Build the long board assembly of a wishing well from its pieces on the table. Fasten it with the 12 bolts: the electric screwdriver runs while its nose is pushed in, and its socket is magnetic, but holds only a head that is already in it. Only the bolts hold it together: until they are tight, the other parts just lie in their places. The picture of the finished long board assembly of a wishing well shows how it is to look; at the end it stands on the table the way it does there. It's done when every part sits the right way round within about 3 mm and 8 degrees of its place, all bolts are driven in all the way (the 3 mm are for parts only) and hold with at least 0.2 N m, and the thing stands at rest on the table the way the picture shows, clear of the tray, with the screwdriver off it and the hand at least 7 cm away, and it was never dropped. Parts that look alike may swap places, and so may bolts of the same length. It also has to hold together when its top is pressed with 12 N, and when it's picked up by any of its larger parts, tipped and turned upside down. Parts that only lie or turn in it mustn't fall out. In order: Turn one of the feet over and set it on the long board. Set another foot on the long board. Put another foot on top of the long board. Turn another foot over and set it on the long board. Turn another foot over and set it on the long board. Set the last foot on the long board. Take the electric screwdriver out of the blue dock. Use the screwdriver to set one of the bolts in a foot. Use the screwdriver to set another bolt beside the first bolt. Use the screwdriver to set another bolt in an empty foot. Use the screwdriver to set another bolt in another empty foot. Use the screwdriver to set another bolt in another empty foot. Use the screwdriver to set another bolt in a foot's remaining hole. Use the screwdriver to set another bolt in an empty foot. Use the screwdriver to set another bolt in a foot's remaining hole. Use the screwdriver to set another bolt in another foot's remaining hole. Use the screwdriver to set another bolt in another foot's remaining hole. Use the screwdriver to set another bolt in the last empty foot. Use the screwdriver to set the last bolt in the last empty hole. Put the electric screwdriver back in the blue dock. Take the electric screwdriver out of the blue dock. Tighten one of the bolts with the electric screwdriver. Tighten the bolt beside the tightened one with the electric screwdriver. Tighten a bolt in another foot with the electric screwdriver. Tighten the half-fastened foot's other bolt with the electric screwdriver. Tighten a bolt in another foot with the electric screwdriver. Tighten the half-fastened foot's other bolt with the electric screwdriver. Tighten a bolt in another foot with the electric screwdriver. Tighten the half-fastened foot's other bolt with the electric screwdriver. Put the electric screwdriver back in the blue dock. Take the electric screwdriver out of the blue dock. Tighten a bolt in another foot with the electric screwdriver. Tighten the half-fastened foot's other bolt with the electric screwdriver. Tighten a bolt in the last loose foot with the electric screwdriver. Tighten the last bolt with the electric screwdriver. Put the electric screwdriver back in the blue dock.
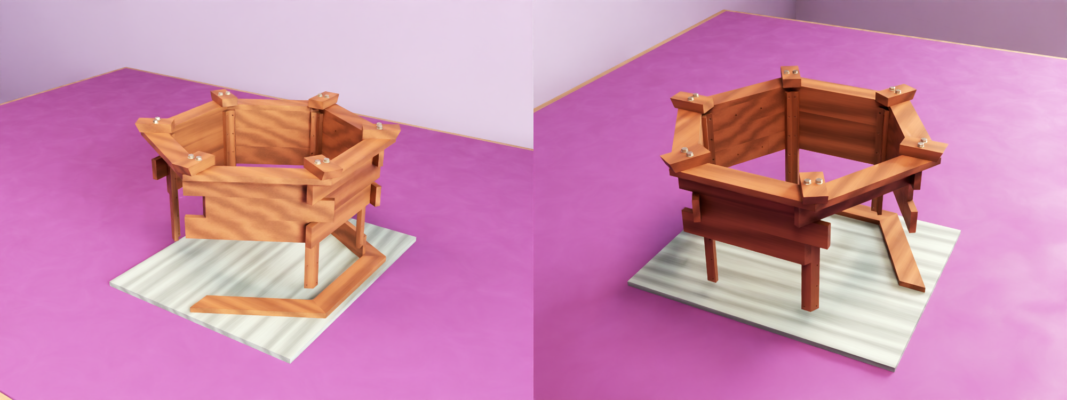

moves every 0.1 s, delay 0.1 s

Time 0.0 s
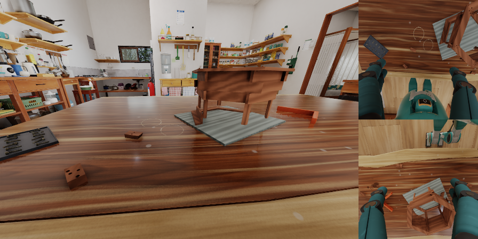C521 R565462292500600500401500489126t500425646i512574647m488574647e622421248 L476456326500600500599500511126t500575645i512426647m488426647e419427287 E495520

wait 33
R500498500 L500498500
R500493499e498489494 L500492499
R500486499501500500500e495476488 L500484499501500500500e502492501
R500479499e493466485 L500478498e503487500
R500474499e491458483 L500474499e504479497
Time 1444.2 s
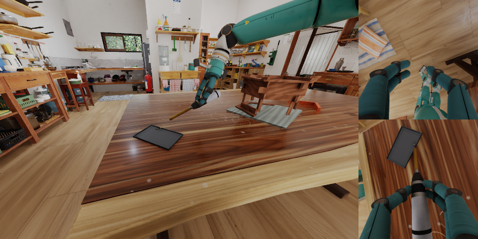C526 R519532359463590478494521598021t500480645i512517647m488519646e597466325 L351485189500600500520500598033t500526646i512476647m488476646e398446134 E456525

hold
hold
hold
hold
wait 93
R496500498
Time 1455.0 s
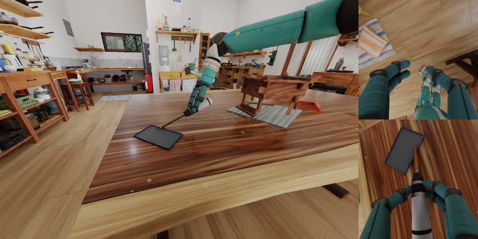C526 R511538356463590478494521598021t500480645i512517647m488519646e594474328 L351485189500600500520500598033t500526646i512476647m488476646e398446134 E456525

R498501499
R499501499
R499501499
R498500500
R498499500
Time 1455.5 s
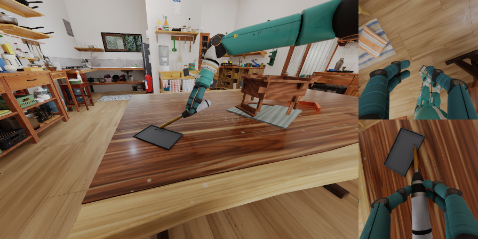C526 R509539356463590478494521598021t500480645i512517647m488519646e593475328 L351485189500600500520500598033t500526646i512476647m488476646e398446134 E456525

R498500500
hold
R499501500
R497499499500500498500
R492492497502500492500
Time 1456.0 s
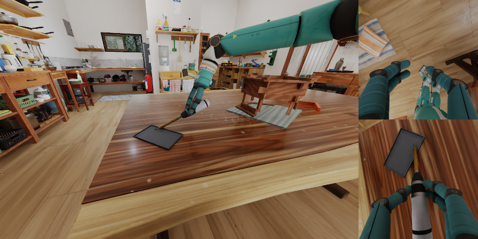C526 R509539356463590478494521598021t500480645i512517647m488519646e592476328 L351485189500600500520500598033t500526646i512476647m488476646e398446134 E456525

R487484496503500486500
R484482497503500483500
R484485497503500485500
R488491497502498492500
R491497497501496497500
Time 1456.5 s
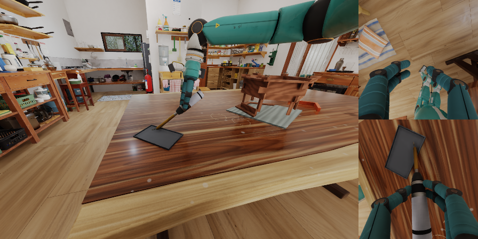C526 R503533354485597483498517598021t500480645i512517647m488519646e580477335 L351485189500600500520500598033t500526646i512476647m488476646e398446134 E456525

R492500497500496500500
R491500497500496500500
R492500497500496500500
R492499497500496500500
R492499497500496500500
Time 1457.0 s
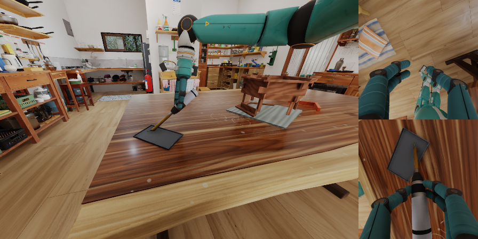C526 R498532352488598482491517598021t500480645i512517647m488519646e575479336 L351485189500600500520500598033t500526646i512476647m488476646e398446134 E456525

R492499497500496500500
R491499497500496500500
R491499497500497500500
R492499497500498500500t500526487
R493500496500498500500
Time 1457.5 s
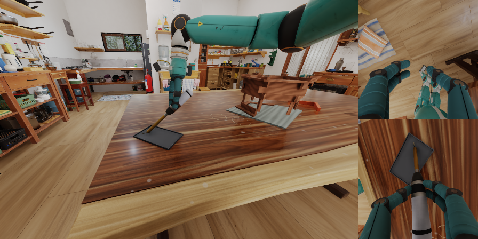C526 R493532351489598482484517597021t500480645i512517647m488519646e570481338 L351485189500600500520500598033t500526646i512476647m488476646e398446134 E456525

R493500495
R494501494500500501500
R500505496498502506500t500526488
R506510499496503510500
R509512501496502511500
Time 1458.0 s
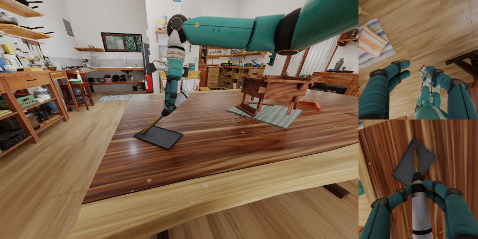C526 R490533348486597480483517597021t500480645i512517647m488519646e570483337 L351485189500600500520500598033t500526646i512476647m488476646e398446134 E456525

R508511502496501511500
R506510501497500510500
R504508501497499508500
R502502503498498503500
R500495504499498499500
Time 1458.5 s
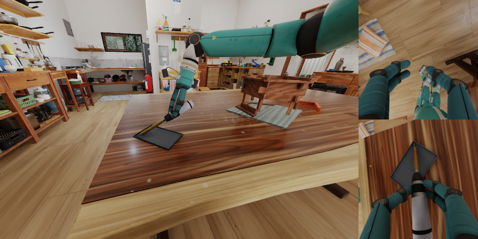C526 R494539349468591474481521596021t500480645i512517647m488519646e581485333 L351485189500600500520500598033t500526646i512476647m488476646e398446134 E456525

R502491504500498498500
R507490504
R514491506
R517493507
R511496505
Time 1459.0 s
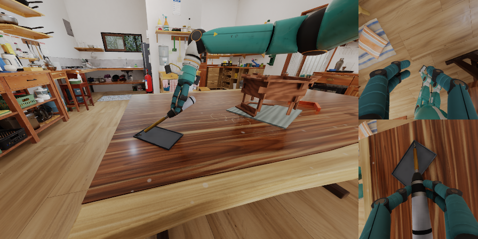C526 R497536351469591472479522595021t500480645i512517647m488519646e581482333 L351485189500600500520500598033t500526646i512476647m488476646e398446134 E456525

R504498502
hold
R500499500
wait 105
R502497498503500501500
R504495496506500503500
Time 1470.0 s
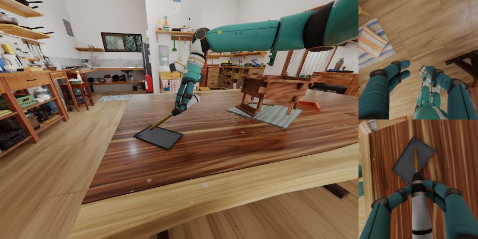C526 R500535353469591472479522595021t500480645i512517647m488519646e583481333 L351485189500600500520500598033t500526646i512476647m488476646e398446134 E456525

R504496494508500503500
R503499494508500503500
R502500495506500503500
R502500496504500502500
R501500498502500501500
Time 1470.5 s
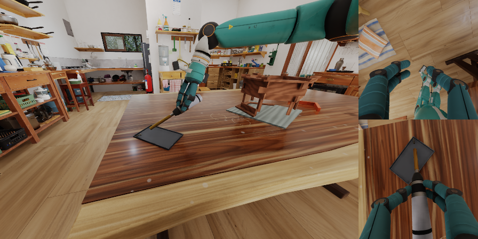C526 R501534350465592484478509597021t500480645i512517647m488519646e590475330 L351485189500600500520500598033t500526646i512476647m488476646e398446134 E456525

hold
R500499500
hold
hold
hold
hold
hold
hold
hold
hold
hold
hold
hold
hold
hold
hold
Rm500476490
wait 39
Rt500525488
R498500499
R494501499
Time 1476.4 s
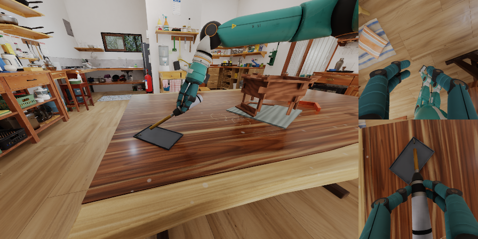C526 R501534350464592485478507597021t500480645i512517647m488519646e591474329 L351485189500600500520500598033t500526646i512476647m488476646e398446134 E456525

R491501498
R489501497
R490502496
R491504497
R493504497
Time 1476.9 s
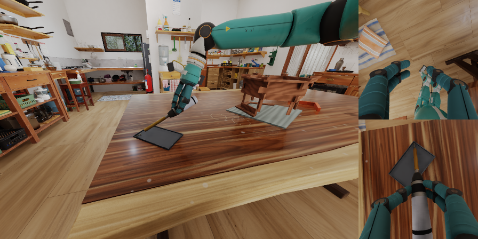C526 R496535348464592485478507597021t500480645i512517647m488519646e588478331 L351485189500600500520500598033t500526646i512476647m488476646e398446134 E456525

R494503498
R495502498
R496502498
R497501499
hold
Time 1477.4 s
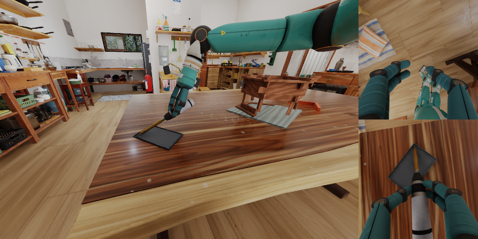C526 R493537347464592485478507597021t500480645i512517647m488519646e586481332 L351485189500600500520500598033t500526646i512476647m488476646e398446134 E456525

R500501500
R500502500
R500502500
R500501500
hold
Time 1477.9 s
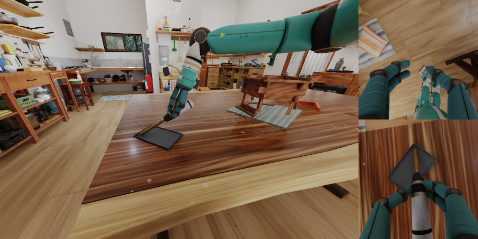C526 R493538347464592485478507597021t500480645i512517647m488519646e585482332 L351485189500600500520500598033t500526646i512476647m488476646e398446134 E456525

R501500500
hold
hold
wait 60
R499499500t500525489
R499499499
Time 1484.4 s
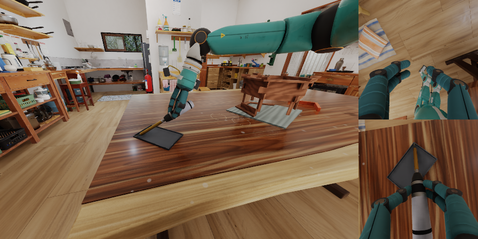C526 R493539347464592485478507597021t500480645i512517647m488519646e585482332 L351485189500600500520500598033t500526646i512476647m488476646e398446134 E456525

R499499499
R498500499
hold
R498500499
hold
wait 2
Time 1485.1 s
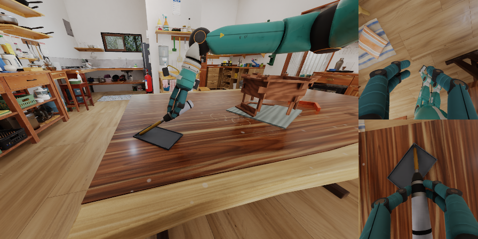C526 R493538347464592486478507597021t500480645i512517647m488519646e585482332 L351485189500600500520500598033t500526646i512476647m488476646e398446134 E456525

hold
hold
hold
hold
hold
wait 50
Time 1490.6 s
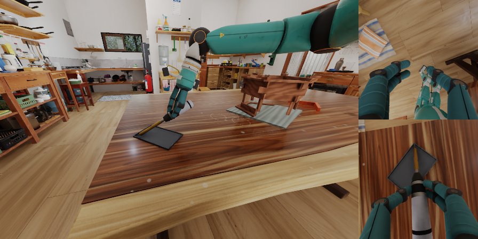C526 R493538347464592486478507597021t500480645i512517647m488519646e585482332 L351485189500600500520500598033t500526646i512476647m488476646e398446134 E456525

hold
hold
hold
hold
hold
hold
Rm500476489
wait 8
R498500500
R498500501500499500500
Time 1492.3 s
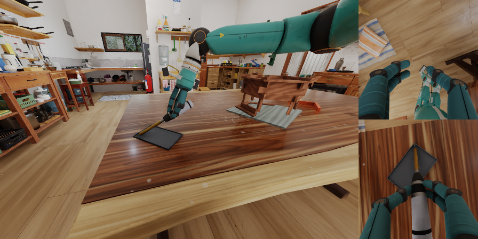C526 R493539347464592485478507597021t500480645i512517647m488519646e585482332 L351485189500600500520500598033t500526646i512476647m488476646e398446134 E456525

R498500502500497500500
R498500503500497500500
R498500502500497500500
R499500501
R499500501499500499500
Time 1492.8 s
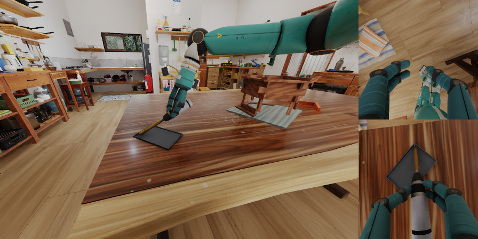C526 R492538348465592484473507596021t500480645i512517647m488518646e583483332 L351485189500600500520500598033t500526646i512476647m488476646e398446134 E456525

R499500501494504498500m500476490
R499500501489506496500t500526488
R499500502486507495500
R499500502486508495500
R499501502487508495500
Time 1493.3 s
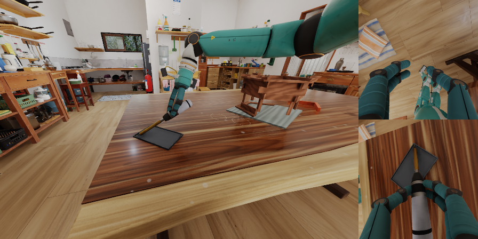C526 R492538349468590472483524596021t500480645i512517647m488519646e579485334 L351485189500600500520500598033t500526646i512476647m488476646e398446134 E456525

R499500502491505497500
R500499499504498501500
R501500497513493505500
R501501498510494505500
R502503500504497505500
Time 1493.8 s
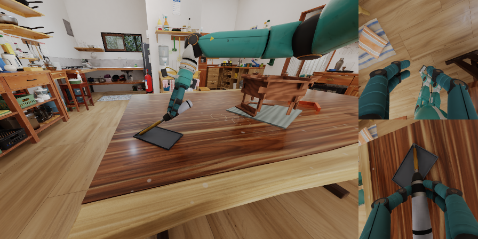C526 R492539349467590472482523596021t500480645i512517647m488519646e579485334 L351485189500600500520500598033t500526646i512476647m488476646e398446134 E456525

R502504501505497506500
R502505500506497507500
R501504500498500504500m500476489
R500504501490504500500
R499503502486506498500
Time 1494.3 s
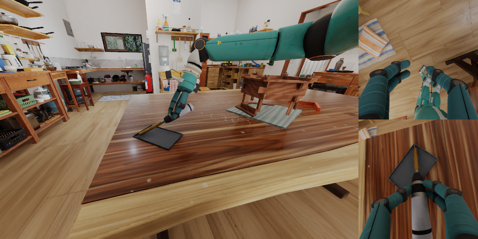C526 R493541349460588473478520596021t500480645i512517647m488519646e583486332 L351485189500600500520500598033t500526646i512476647m488476646e398446134 E456525

R500503501488505499500
R500504500497501503500
R501505499504498506500
R501506499505497506500
R500505499504498505500
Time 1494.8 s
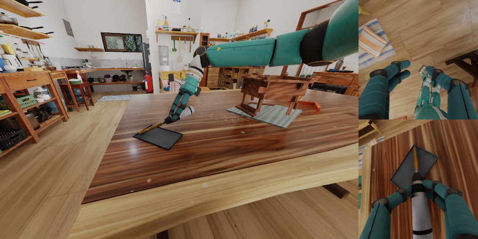C526 R494543349456583467480527594021t500480645i512517647m488519646e583489331 L351485189500600500520500598033t500526646i512476647m488476646e398446134 E456525

R499503499
R499501499500500501500
R500499499
R502498500
R503497500
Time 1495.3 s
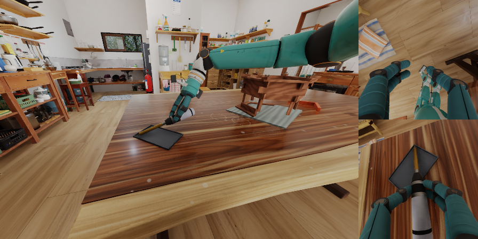C526 R494544349453582468478524594021t500480645i512517647m488519646e585490330 L351485189500600500520500598033t500526646i512476647m488476646e398446134 E456525

R505495501
R508493501
R511492500
R514492498
R514493498
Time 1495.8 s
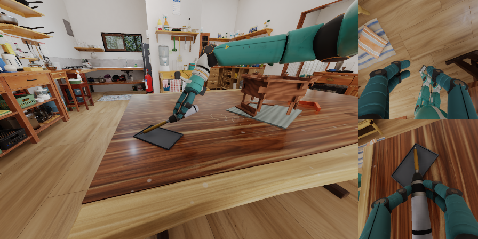C526 R499541349453582468478524594021t500480645i512517647m488519646e588487329 L351485189500600500520500598033t500526646i512476647m488476646e398446134 E456525

R509496499
hold
hold
hold
hold
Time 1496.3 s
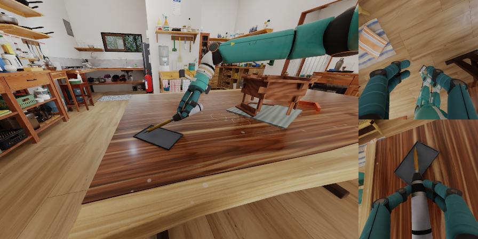C526 R502540349453582468478524594021t500480645i512517647m488519646e592484328 L351485189500600500520500598033t500526646i512476647m488476646e398446134 E456525

hold
hold
hold
hold
hold
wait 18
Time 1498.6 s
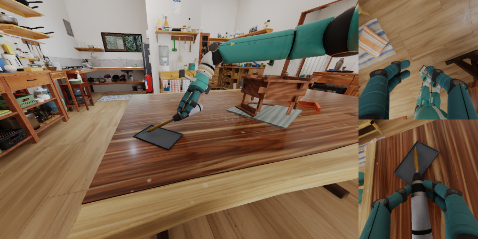C526 R502540349453582468478524594021t500480645i512517647m488519646e592484328 L351485189500600500520500598033t500526646i512476647m488476646e398446134 E456525

hold
hold
hold
hold
hold
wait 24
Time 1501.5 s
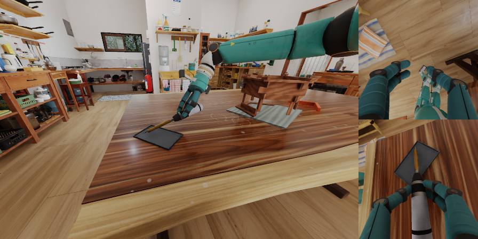C526 R502540349453582468478524594021t500480645i512517647m488519646e592484328 L351485189500600500520500598033t500526646i512476647m488476646e398446134 E456525

hold
hold
hold
hold
hold
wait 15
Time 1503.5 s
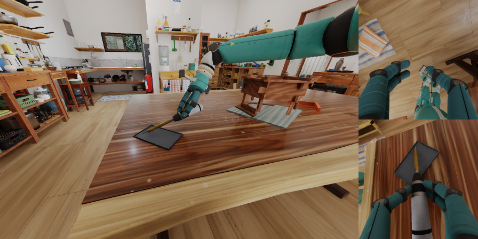C526 R502540349453582468478524594021t500480645i512517647m488519646e592484328 L351485189500600500520500598033t500526646i512476647m488476646e398446134 E456525

hold
hold
hold
hold
hold
hold
hold
Rm500476490
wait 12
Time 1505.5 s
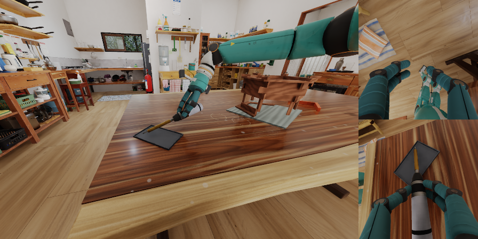C526 R502540349453582468478524594021t500480645i512517647m488519646e592484328 L351485189500600500520500598033t500526646i512476647m488476646e398446134 E456525

hold
hold
hold
hold
hold
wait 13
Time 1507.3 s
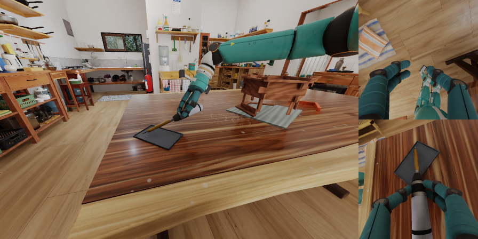C526 R502540349453582468478524594021t500480645i512517647m488519646e592484328 L351485189500600500520500598033t500526646i512476647m488476646e398446134 E456525

hold
hold
hold
hold
hold
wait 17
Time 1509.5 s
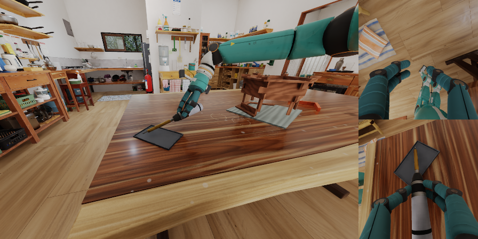C526 R502540349453582468478524594021t500480645i512517647m488519646e592484328 L351485189500600500520500598033t500526646i512476647m488476646e398446134 E456525

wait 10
Ri500482493
hold
hold
hold
hold
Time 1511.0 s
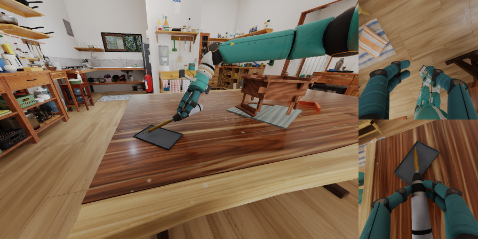C526 R502540349453582468478524594021t500480645i512517647m488519646e592484328 L351485189500600500520500598033t500526646i512476647m488476646e398446134 E456525

hold
hold
hold
hold
hold
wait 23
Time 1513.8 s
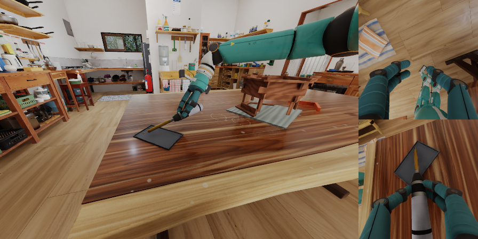C526 R502540349453582468478524594021t500480645i512517647m488519646e592484328 L351485189500600500520500598033t500526646i512476647m488476646e398446134 E456525

hold
hold
hold
hold
hold
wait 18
